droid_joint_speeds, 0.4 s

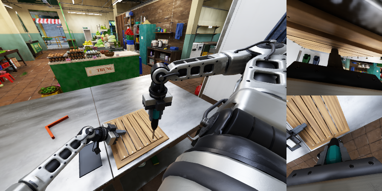R joints 13 105 -14 136 -81 79 -107, 281 -338 968, 1 0 -100, -53 -85 -1, 32. L joints 58 -13 -85 43 -70 41 -68, 436 -252 799, -10 -80 -60, 99 -12 0, 0. Torso joints 400. Base. Head -47 33. Camera 101 -65 1294, 57 -61 -54, -73 -68 0

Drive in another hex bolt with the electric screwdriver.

[0.04, 0.04, -0.09, 0.00, -0.01, -0.06, -0.03, 1.00, 0.00, 0.00, 0.00, 0.00, 0.00, 0.00, 0.00, 1.00, 0.000, 0.000, 0.000, 0.000, 0.00, 0.00]
